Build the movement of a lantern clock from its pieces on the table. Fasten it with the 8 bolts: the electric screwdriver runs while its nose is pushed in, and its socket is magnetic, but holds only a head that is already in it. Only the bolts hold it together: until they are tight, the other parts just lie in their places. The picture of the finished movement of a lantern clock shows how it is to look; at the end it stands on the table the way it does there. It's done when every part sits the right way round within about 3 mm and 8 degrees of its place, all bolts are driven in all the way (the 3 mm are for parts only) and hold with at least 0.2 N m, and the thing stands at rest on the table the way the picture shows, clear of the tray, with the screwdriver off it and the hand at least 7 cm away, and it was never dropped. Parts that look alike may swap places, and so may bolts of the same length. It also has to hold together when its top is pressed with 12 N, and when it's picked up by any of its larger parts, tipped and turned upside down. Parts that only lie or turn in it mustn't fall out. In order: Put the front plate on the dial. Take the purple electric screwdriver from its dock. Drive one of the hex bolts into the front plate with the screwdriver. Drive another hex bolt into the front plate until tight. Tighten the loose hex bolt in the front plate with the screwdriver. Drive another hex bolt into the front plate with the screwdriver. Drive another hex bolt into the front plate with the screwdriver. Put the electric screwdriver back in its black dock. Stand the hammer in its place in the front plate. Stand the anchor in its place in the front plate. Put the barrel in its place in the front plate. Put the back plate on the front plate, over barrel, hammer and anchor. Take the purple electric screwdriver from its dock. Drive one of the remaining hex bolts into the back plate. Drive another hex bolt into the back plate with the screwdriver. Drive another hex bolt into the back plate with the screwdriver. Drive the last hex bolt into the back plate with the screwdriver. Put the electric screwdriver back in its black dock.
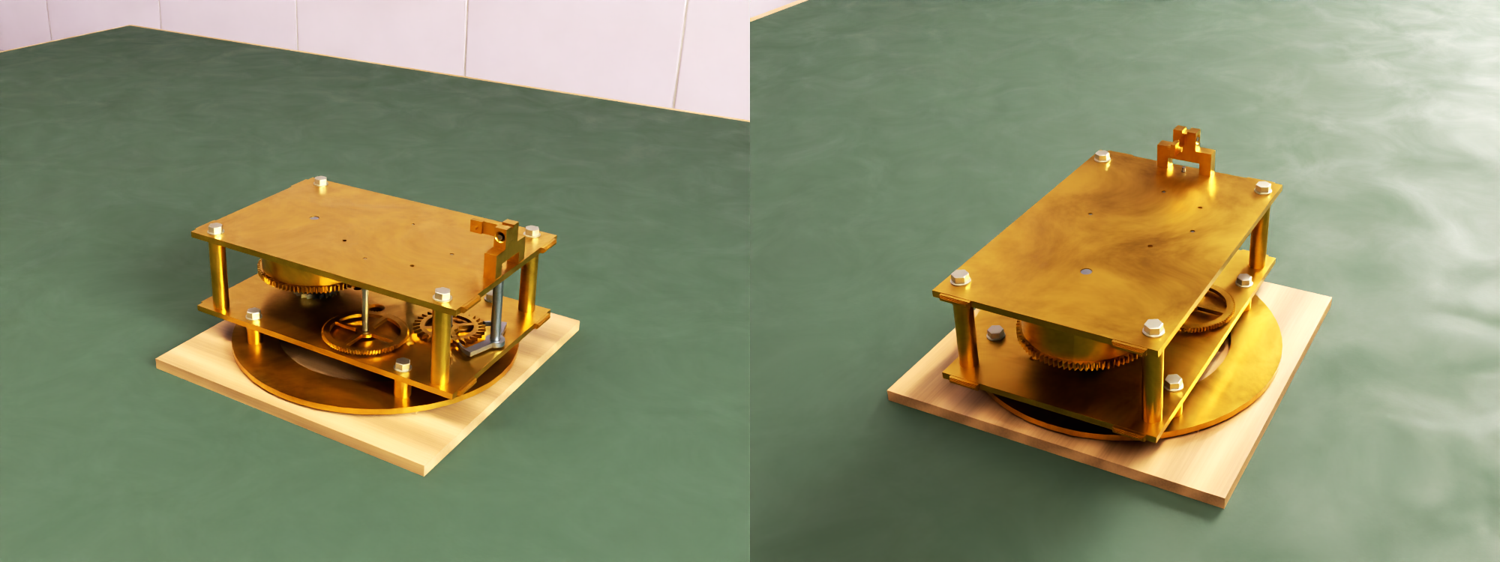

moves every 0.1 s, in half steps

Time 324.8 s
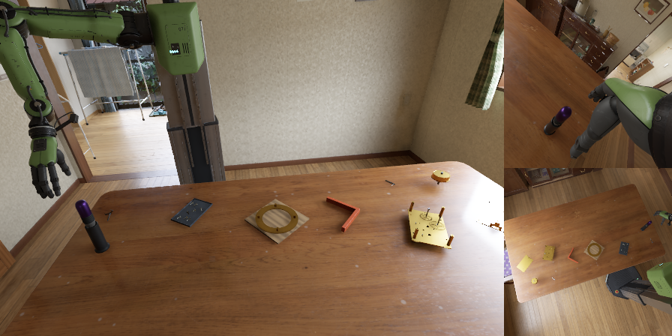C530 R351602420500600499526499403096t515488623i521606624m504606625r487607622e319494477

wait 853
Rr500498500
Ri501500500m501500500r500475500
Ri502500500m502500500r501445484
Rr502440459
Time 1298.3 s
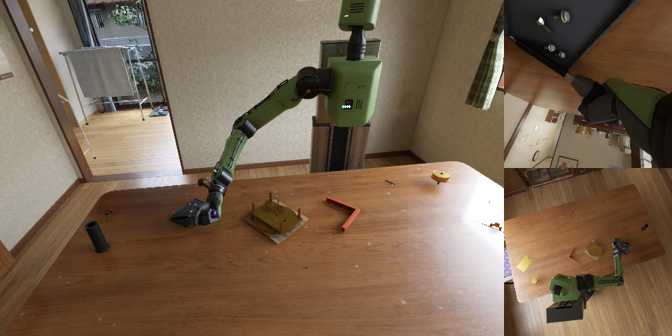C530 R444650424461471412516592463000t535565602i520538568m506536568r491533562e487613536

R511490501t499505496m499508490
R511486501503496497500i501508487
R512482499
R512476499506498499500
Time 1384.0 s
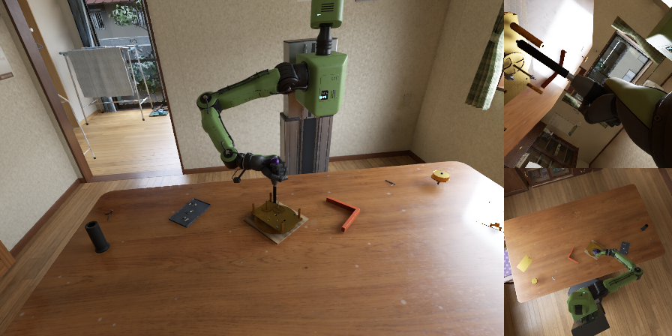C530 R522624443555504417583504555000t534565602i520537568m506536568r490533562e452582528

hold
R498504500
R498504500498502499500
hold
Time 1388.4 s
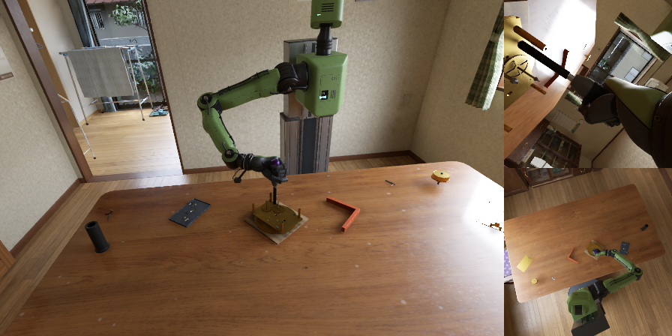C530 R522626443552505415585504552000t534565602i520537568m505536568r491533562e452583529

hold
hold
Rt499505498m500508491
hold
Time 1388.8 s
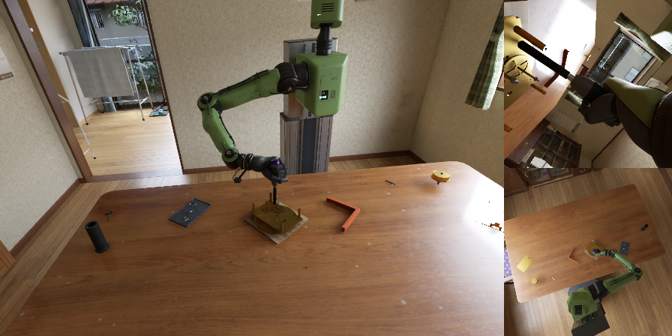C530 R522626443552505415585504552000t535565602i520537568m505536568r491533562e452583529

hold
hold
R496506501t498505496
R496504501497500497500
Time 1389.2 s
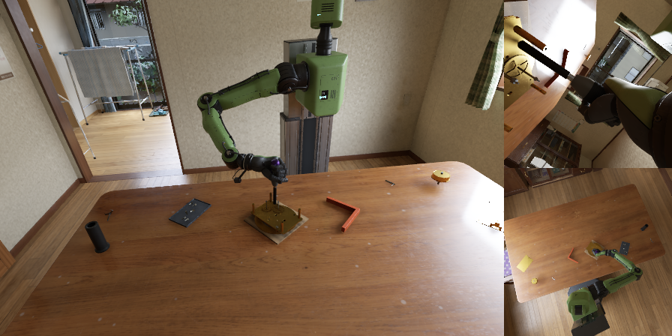C530 R522626442552505415585504552000t535565603i520537568m505536568r491533562e452583529

R497500503497498497500t498506496
R499496504497496497500
R499492504497496497500t499505496
R499490504497494497500
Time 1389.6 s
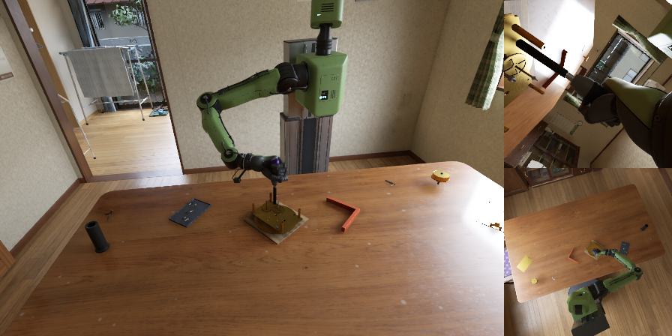C530 R522625443554505416584504555000t534565602i520537568m505536568r491533562e452582528

R500490502497494497500
R504484501500492498500
R505474503500486500500t498505497i502508488
R507462504500482500500
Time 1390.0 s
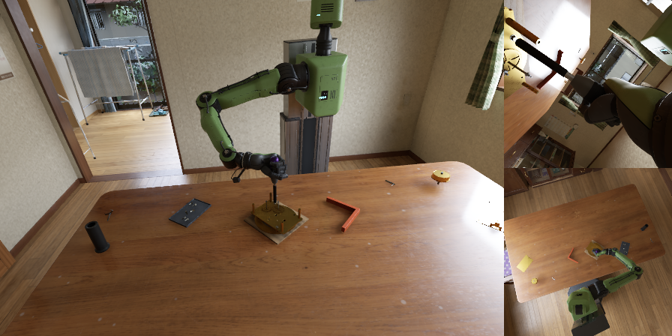C530 R523621444560503420580503560000t535566601i520538568m505536568r491533562e452580526

R507454504500478500500
R508452506500478500500t499502499
R506464507500484502500t499500500
R505476505500490502500
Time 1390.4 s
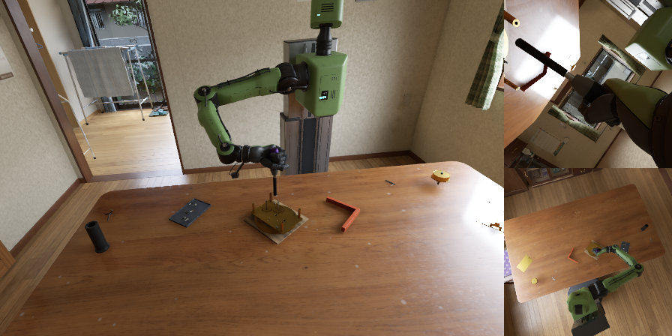C530 R525613445571503429571504571000t535565602i520537568m505536568r491533562e451573522

hold
Rt499501499i501508487m501507490
hold
Rt499502499
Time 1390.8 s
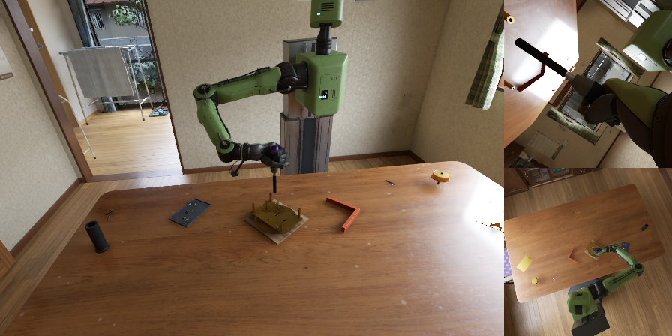C530 R525611445572503431569504572000t535564602i520537568m506536568r491533562e451572521

hold
Rt499503499
hold
Rm500508491
hold
Rt499504498
Ri501508488
hold
Rt498504498m499507491
hold
hold
Rt498504497
hold
Rt498505497r499510491
hold
hold
Rt499505497m500507490
hold
hold
Rt498505496
Rm501508491
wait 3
Rr499510492
hold
hold
Rm500507491
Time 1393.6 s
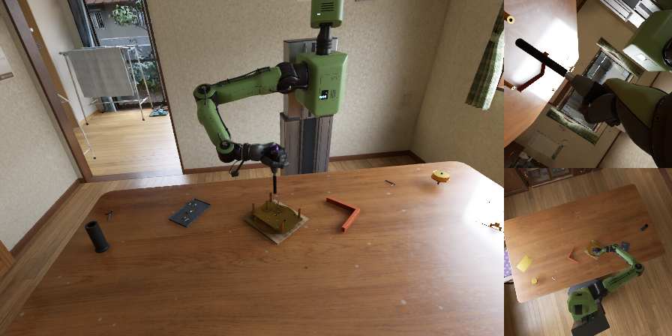C530 R525611445572503431569504572000t534565602i520538568m505536568r491533562e451572521

hold
hold
Ri501508487
hold
hold
Rt498504498m499507491
hold
hold
hold
hold
hold
Rt499505497m500507491
hold
hold
hold
Rm501507491
hold
hold
hold
hold
hold
hold
Rt498505496
hold
hold
Rm500507491r500511492
hold
hold
hold
hold
Rt498505498m499507490r499510492
hold
hold
hold
hold
hold
Rt499505496
Rr499510492
Rm500508491
hold
hold
Rm501507491
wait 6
Rt498505497
Rm500507490
hold
hold
hold
hold
hold
Rm499507491
hold
hold
Ri502508487
hold
hold
Rt498504497r498510491
Rt499501499m500508491
hold
Rt500501500
Rm501507491r499510492
hold
Ri501508487
Rt499503498
hold
Rt498503498r500510492
Rt498504498
hold
Rt498504497
Rm500507491
hold
hold
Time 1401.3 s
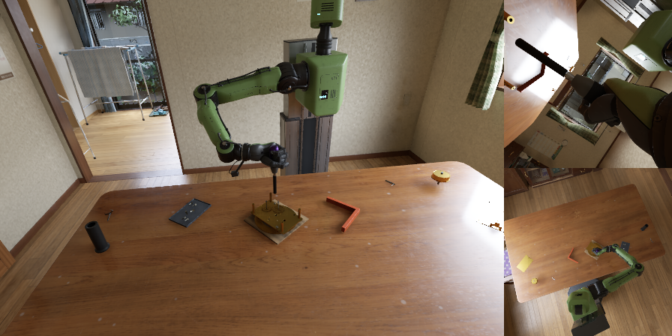C530 R525611445572503431569504572000t534565602i520537568m505536568r491533562e451572521

hold
Rr499510492
Rt498504498m499507490
hold
hold
hold
Ri501508488
hold
Rt499505497
Rm500508491
hold
hold
hold
hold
hold
Rm501507491
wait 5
Rt498505497
hold
hold
Rm500507491
hold
hold
hold
Rm499507490
Rr498510492
hold
hold
Ri501508487r499510492
hold
hold
Rm501508491
hold
Rr500510492
hold
hold
Rt499506496
hold
hold
hold
hold
Rm500507490
hold
hold
Ri502508487
Rt498505497
hold
Rt498504497r499510492
Rt499501499m499507491
hold
Rt500501500i501508487
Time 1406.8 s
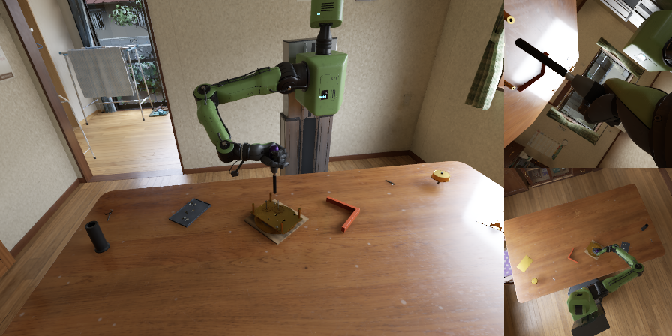C530 R525611445572503431569504572000t535564603i520537568m505536568r491533562e451572521

hold
hold
Rt499502499
hold
Rt498503498m500508491
hold
hold
Rt499504498
Rt499504497m501507491
hold
hold
hold
Rt498504498
hold
hold
Rm500507490
hold
hold
hold
Rt498505497
hold
hold
Rm499508491
hold
hold
Rr498510491
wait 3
Rr499510492
Rm501507490
Rt499505496
Rr500510492
Ri501508488
hold
hold
R500498500
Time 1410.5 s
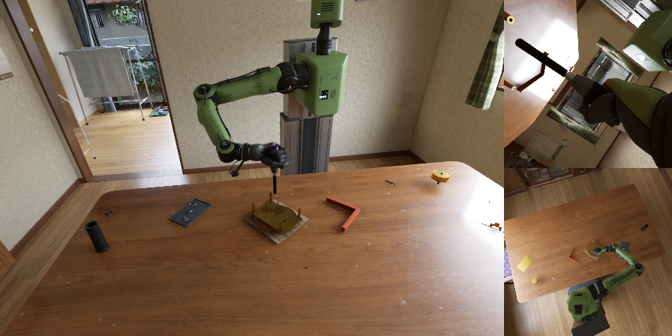C530 R525611445572503431569504572000t535565601i520537568m506536568r491533562e451572521

R502492500500498500500
R505484497500496500500t498505498
R511470495500494500500m500508491
R517456494500492500500
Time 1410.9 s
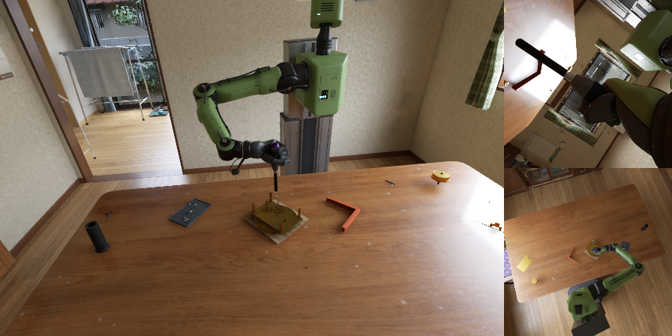C530 R526607445574502433567504574000t534565602i520538568m506536568r491533562e451571520

R517450496500490500500
R514450497500490500500
R510462498500492500500
R505474497
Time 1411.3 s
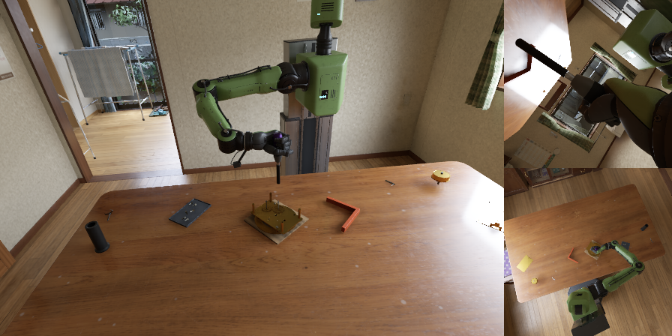C530 R529598444578502437562504578000t534565602i520538569m506536568r491533562e451567518

R504486499
R502494500t499506496
Rr499510492
hold
Ri501508487m499507490
hold
Rt498505496
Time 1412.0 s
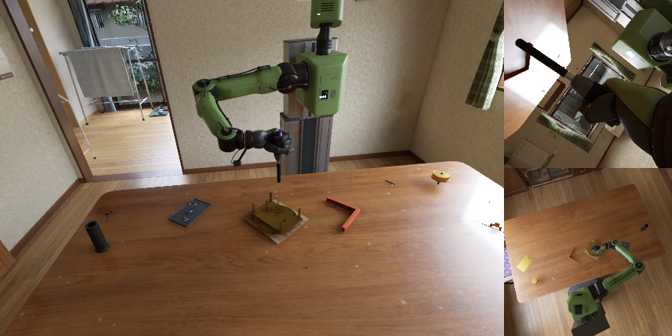C530 R529597444578502438562504578000t534566602i520538568m505536568r491533562e451566518

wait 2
R502498501t498505496 B500500505
R507496502500498502500 B500500512
R516494504 B500500521
R520492507501498504500m500508491 B500500529
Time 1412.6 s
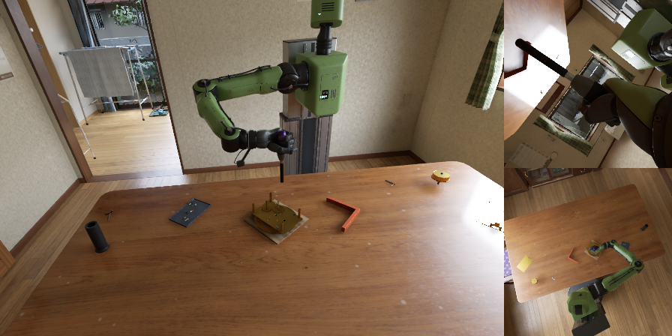C530 R534596443580502441559504580000t534566601i520538568m505536568r491533562e453566514

R523492509501496504500 B500500537
R521490511t498504497 B500500545
R519492512500498502500t498504498m501507491 B500500552
R518492512500498502500 B500500558
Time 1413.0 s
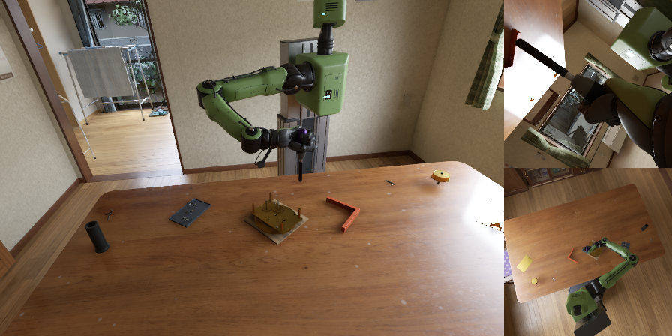C530 R553595442588503453547505588000t534566601i520538568m505536568r491533562e460564498

R516494513500498502500 B500500564
R513492511500498502500 B500500569
R511494510500498502500 B500500574
R511496512499498502500 B500500578
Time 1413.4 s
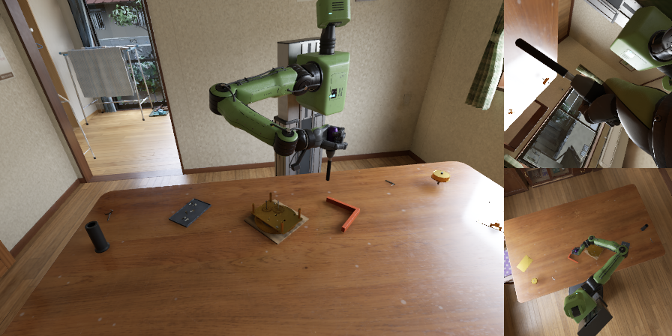C530 R580594443596503472527505596000t534565602i520538568m506536568r491533562e475563477

R509496512499498502500t499505497 B500500582
R506496509 B500500584
R504496507500498502500i502508487 B500500586
R503496505m500507490 B500500586
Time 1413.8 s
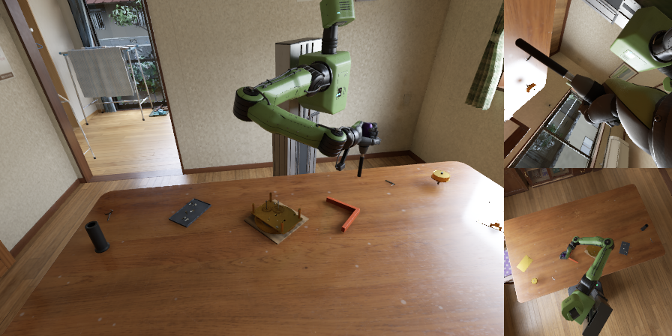C530 R609593450600504498502506600000t535565602i520538568m506536568r491533562e499562456

R503498505 B500500586
Rt499502499 B500500586
Rt499501500 B500500585
R500500498 B500500582
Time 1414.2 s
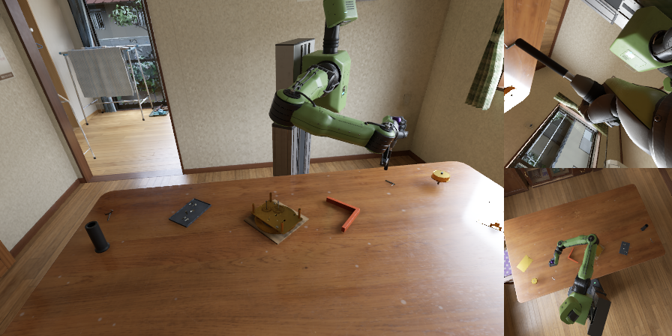C530 R636593464597504523477506597000t535565602i520537568m506536568r491533562e528562441

R499500496t499501499i501508487 B500500578
R500500494m499508491 B500500574
R500502494500502500500 B500500570
R502502491 B500500565
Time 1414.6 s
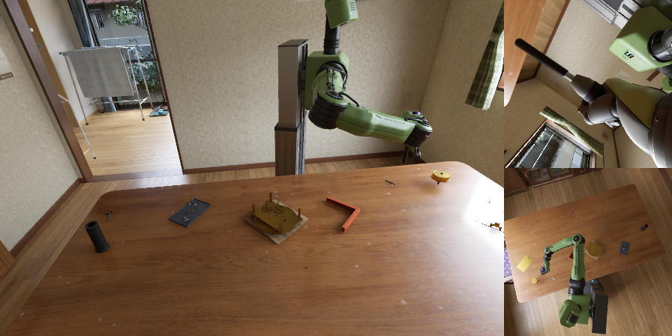C530 R656593478590504543457506590000t535564602i520537568m505536568r491533562e555563434

R501502489500502502500 B500500559
R501504487500502502500t499502499 B500500552
R502504483 B500500544
R504504483502502500500t499503499 B500500537
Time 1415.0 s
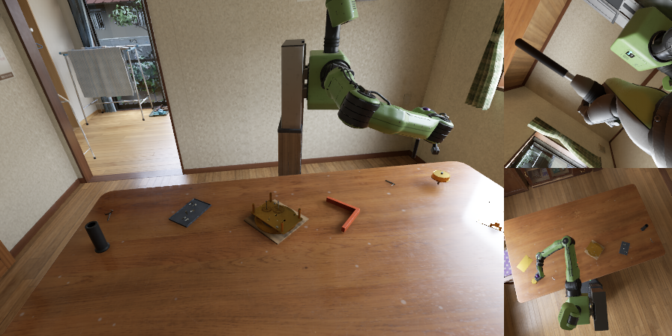C530 R669594490583504556444505583000t535564602i520537568m505536568r491533562e575563433

R504506483 B500500530
R503506481500502502500m500507491 B500500522
R503506479500504502500t499503498 B500500513
R503506479 B499500505
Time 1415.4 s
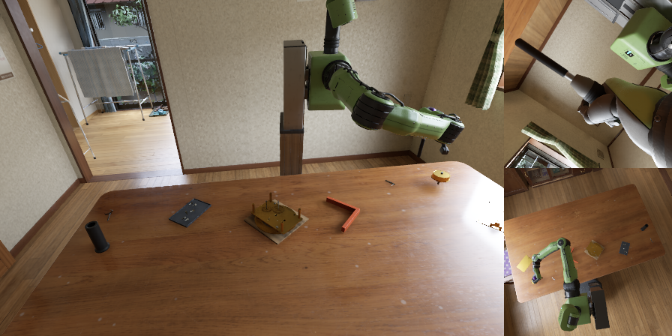C530 R675596492580503560440504580000t535564603i520537568m505536568r491533562e583565433

R501506481502502500500t498504497 B493500503
R501504487 B482500507
R498498499m501507491 B469500512
R494492510498500500500 B458499517
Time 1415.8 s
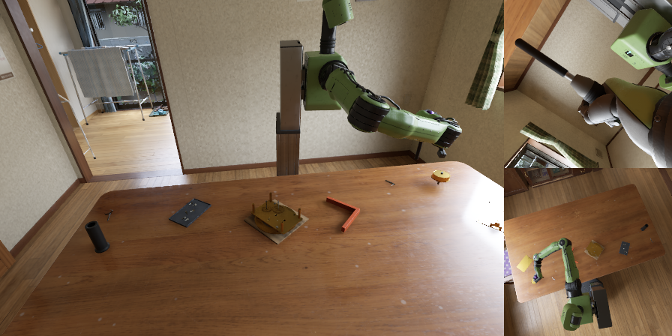C530 R670597492579502561439503579000t535565602i520537568m505536568r491533562e579567434

R494490516 B449499522
R496492516498500500500 B441499524
R497496511t499502499 B436499526
R494496508498500500500t500501500 B433498528
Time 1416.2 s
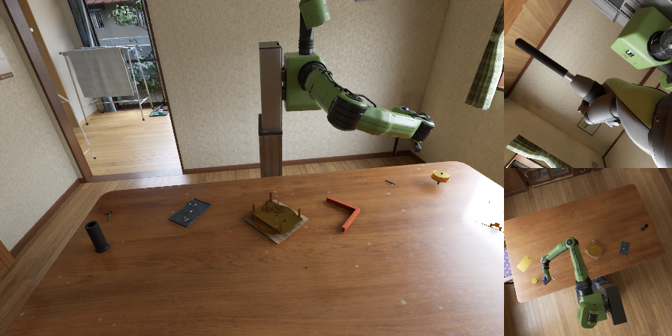C530 R650596503575502566434504575000t535565602i520537568m506536568r491533562e564566437

R496496507 B433498529
B435498527
R502500500t499502499m500508491 B439499524
R503502495t499502498 B446499521
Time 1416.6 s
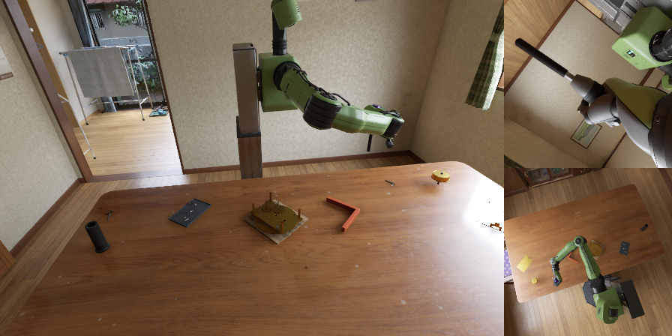C530 R627595512570502572428504569000t535564603i520537568m506536568r491533562e547565438

R504502493 B455499518
R507502494t498503498 B466499515
R510504491m499507491 B478500509
R511506487500500502500 B490500503
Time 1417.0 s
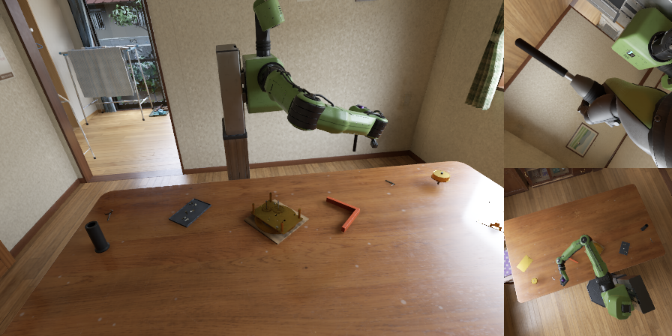C530 R614596514566502575425505566000t535564602i520537568m506536568r491533562e537565439

R510506483i500508488 B498500496
R508506483500502502500t498503498 B501500487
R507508480 B500500477
R504508474502504500500t499504498 B500500467
